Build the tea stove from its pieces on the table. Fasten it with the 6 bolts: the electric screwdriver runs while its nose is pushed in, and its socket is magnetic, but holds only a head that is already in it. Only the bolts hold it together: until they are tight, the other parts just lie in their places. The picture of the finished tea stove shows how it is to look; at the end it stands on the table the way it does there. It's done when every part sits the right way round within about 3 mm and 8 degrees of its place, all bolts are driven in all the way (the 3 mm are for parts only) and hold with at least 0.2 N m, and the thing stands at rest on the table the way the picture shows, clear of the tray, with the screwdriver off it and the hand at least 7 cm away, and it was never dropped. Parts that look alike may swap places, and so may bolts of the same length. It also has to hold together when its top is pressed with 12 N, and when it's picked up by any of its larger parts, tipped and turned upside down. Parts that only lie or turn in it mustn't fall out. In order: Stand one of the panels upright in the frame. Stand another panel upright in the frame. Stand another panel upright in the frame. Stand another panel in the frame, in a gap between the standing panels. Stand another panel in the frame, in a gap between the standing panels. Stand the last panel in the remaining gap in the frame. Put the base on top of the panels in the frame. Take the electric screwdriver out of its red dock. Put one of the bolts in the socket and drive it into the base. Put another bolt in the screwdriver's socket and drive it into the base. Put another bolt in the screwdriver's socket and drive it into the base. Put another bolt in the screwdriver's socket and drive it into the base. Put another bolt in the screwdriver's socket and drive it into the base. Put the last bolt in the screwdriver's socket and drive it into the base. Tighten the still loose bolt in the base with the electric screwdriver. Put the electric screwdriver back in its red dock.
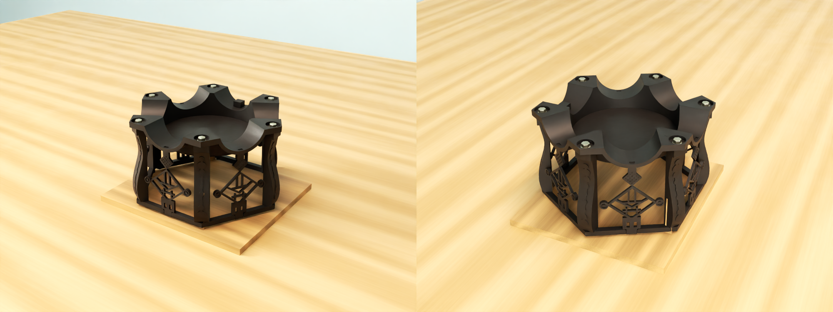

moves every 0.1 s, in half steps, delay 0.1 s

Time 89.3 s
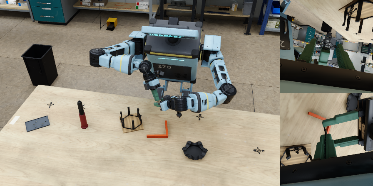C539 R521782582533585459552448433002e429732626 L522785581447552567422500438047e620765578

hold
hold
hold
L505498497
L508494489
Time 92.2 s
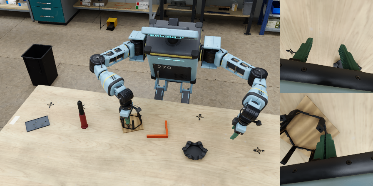C539 R476816567501600500475500403002e428744626 L631808537481596519470513405062e669753599

R500500500 L595528464487484483500
L595532466487484483500e507498507
L594530468487484485500
L590526469487486485500
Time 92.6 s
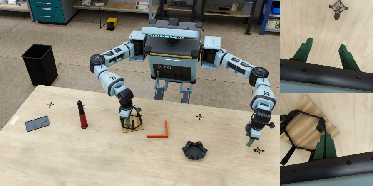C539 R476816567501600500475500403002e428744626 L652815529491599508483507402062e670753600

L572530476488488487500
L550536484492492490500
L528532491495496493500
L511524496498498498500
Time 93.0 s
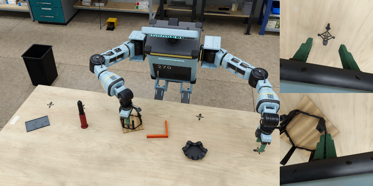C539 R476816567501600500475500403002e428744626 L667821525499600501491501400062e670755601

L500512500
L498504500
hold
L500500500
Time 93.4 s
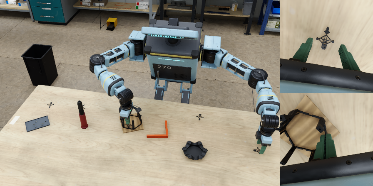C539 R476816567501600500475500403002e428744626 L667824525499600500491500400062e670756600

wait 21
R500502500
R498502500
R498502500
R498502502
R496504501
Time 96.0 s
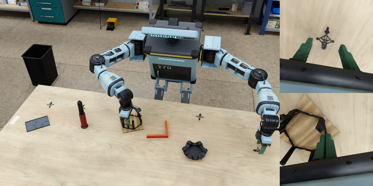C539 R475816567501600500475500403002e427744626 L667824525499600500491500400062e670756600

R496506499500502500500
R498504500
R500504500
R500504500
